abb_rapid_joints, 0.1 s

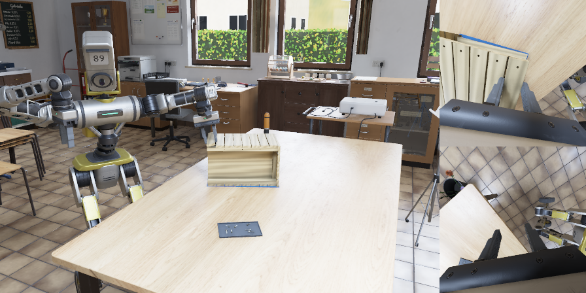R joints 124 50 -101 95 -66 103 126, 430 -251 296, 0 1 -100, -99 -16 0, 50. L joints 120 69 -108 111 -87 98 6, 408 355 204, 10 16 -98, -55 -82 -19, 36. Torso joints 321. Base. Camera 1786 -480 662, -81 52 -29, 54 84 0
T_ROB_R: MoveAbsJ [124.4,49.9,-100.9,94.7,-66.3,103.5,126.4], vmax, fine, tool0;
T_ROB_R: g_MoveTo 49.7;
T_ROB_L: MoveAbsJ [120.5,69.3,-107.6,111.0,-87.0,98.3,5.8], vmax, fine, tool0;
T_ROB_L: g_MoveTo 35.6;
Set_torso [320.8];
Set_base [0.0,0.0,0.0];

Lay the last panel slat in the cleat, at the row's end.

T_ROB_L: MoveAbsJ [120.4,69.3,-107.6,111.1,-87.0,98.2,5.8], vmax, fine, tool0;
T_ROB_L: g_MoveTo 25.7;
Set_base [0.1,-0.1,0.0];
